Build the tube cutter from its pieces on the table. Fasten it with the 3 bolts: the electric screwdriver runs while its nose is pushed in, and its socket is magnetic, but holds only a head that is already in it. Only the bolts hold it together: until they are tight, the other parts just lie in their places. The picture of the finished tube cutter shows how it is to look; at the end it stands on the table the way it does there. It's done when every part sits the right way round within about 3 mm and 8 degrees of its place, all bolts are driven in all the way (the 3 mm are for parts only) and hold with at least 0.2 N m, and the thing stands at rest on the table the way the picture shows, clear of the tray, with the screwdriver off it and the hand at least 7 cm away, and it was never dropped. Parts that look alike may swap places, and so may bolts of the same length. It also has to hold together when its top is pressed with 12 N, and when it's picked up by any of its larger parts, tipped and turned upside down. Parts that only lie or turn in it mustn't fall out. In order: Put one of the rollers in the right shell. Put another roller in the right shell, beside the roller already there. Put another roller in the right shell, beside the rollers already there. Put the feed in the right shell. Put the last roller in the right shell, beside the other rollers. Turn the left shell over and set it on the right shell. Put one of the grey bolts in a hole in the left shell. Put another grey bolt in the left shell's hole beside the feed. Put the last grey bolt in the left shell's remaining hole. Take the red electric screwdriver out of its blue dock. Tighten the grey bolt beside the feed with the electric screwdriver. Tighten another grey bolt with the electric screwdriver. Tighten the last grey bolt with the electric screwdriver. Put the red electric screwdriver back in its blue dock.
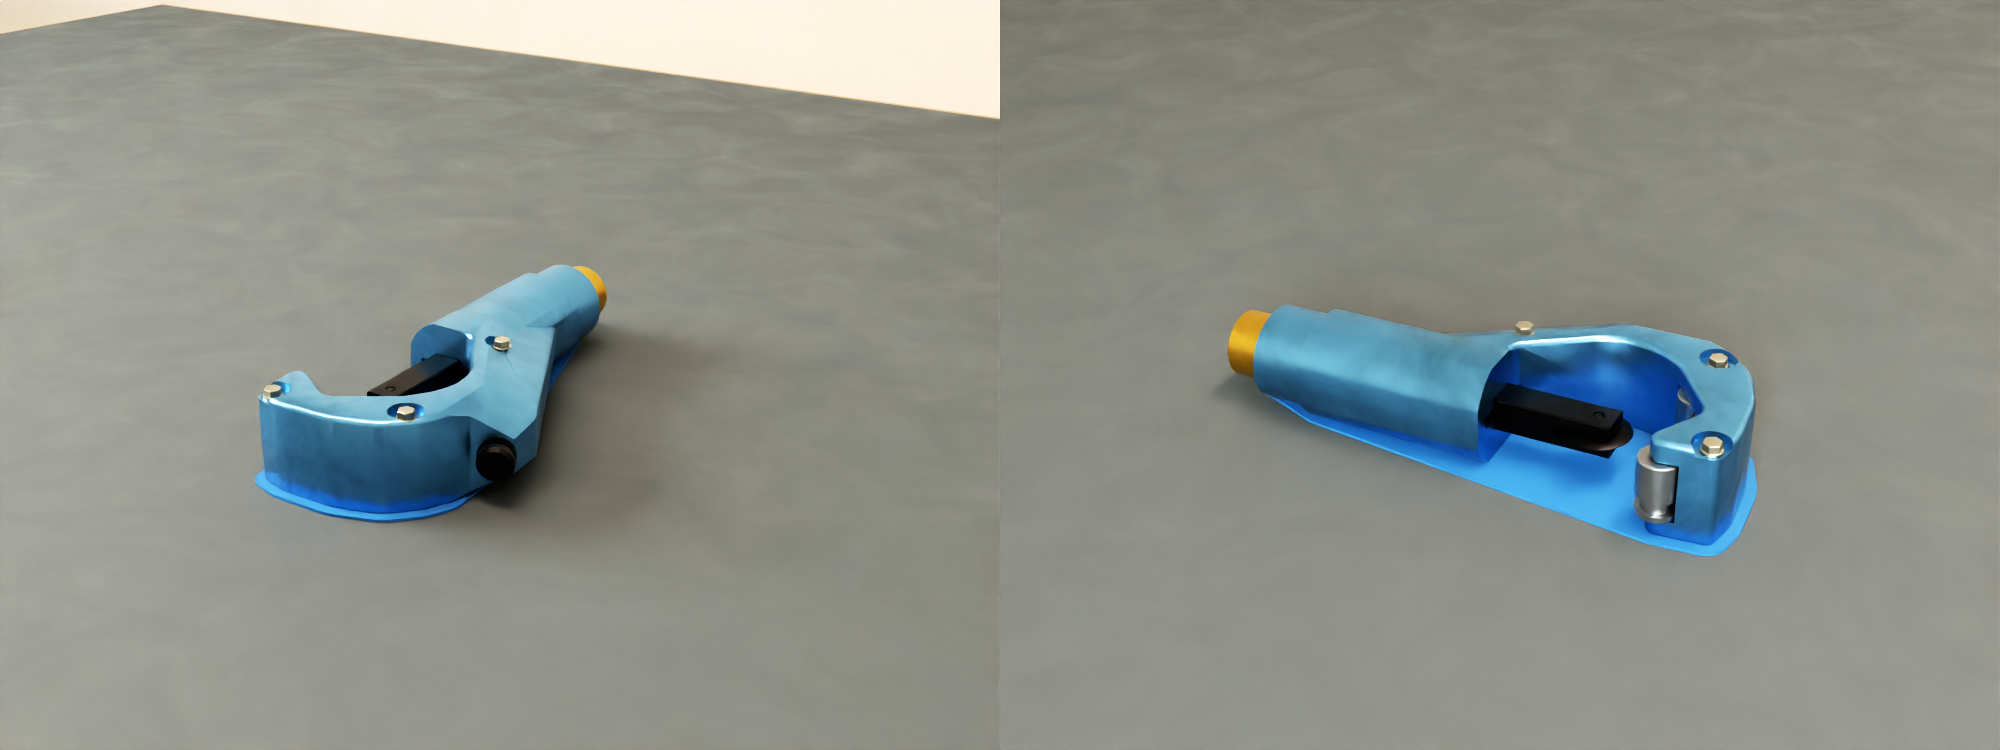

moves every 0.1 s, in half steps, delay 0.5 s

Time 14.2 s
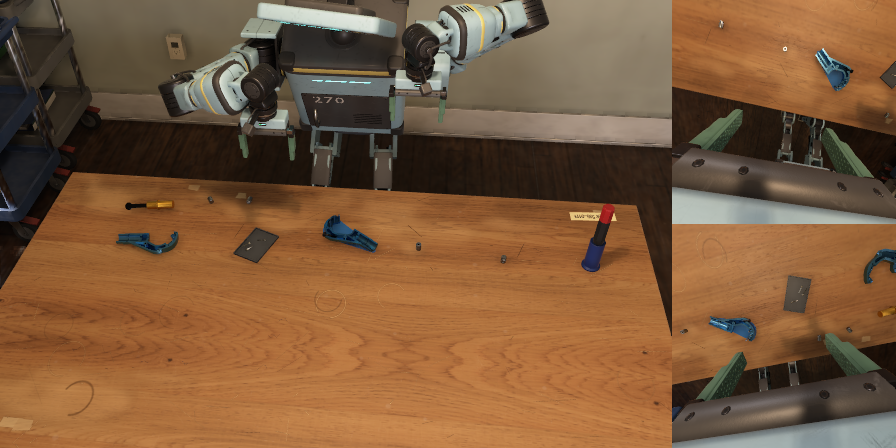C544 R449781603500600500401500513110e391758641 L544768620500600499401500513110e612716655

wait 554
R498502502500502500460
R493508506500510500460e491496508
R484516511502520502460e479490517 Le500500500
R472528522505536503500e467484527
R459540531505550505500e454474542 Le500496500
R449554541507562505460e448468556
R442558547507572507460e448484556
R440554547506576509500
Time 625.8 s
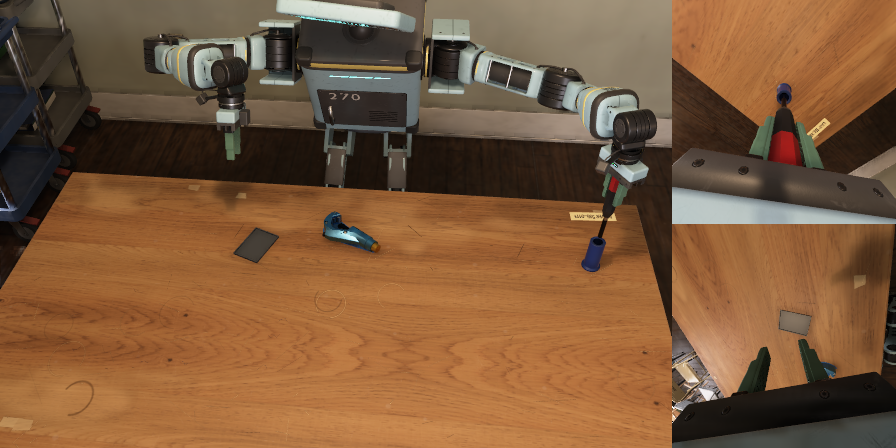C544 R425787611496594466514534593040e372751682 L659794568500600500460500592027e638760639

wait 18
L500502500
L500510500
L500520502
L500530502
L500540502
L498548500
L498552498
L500552500
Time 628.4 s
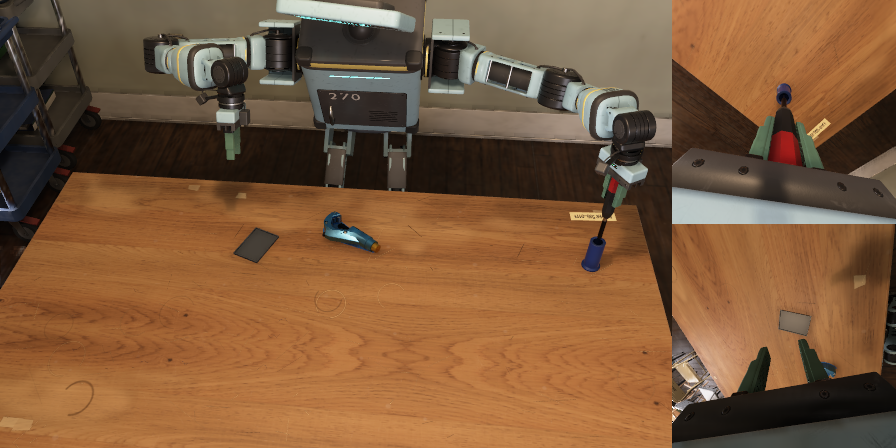C544 R425787611496594466514534593040e372751682 L659796568500600500460500592027e639762640

L500546502
L500536502
L500524500
L500514500
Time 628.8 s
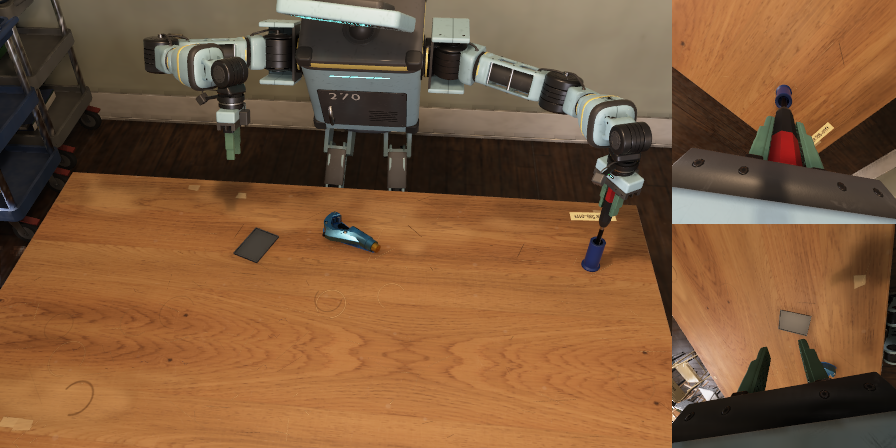C544 R425787611496594466514534593040e372751682 L659806568500600500460500592027e640766642

L500506500
hold
hold
hold
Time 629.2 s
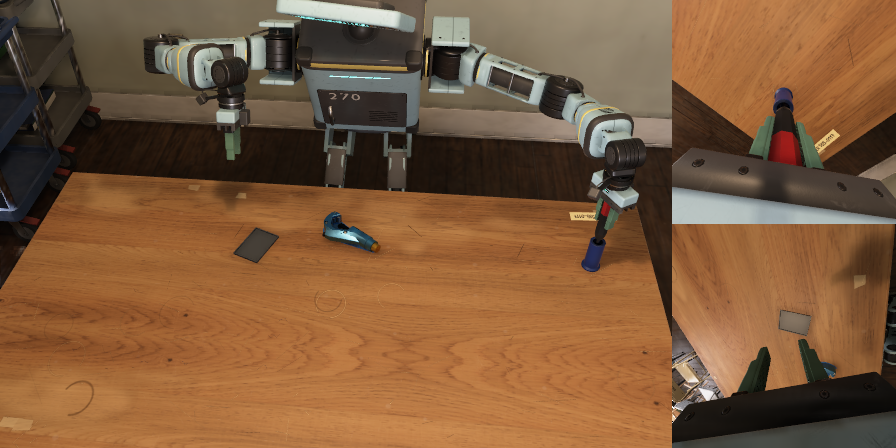C544 R425787611496594466514534593040e372751682 L659815568500600500460500592027e641770643

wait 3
L498502500
L498506500
L500508500
L500508500
L500510500
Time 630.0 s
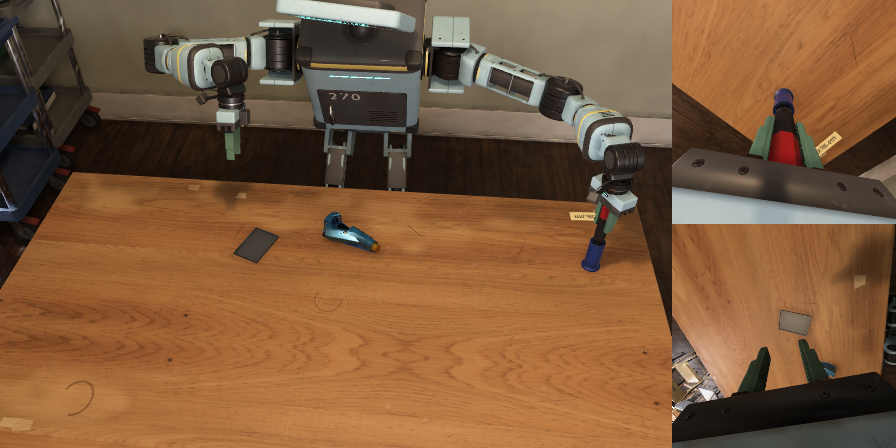C544 R425787611496594466514534593040e372751682 L659817568500600500460500592027e641770643

L500508500
L498504502
L500498500
hold
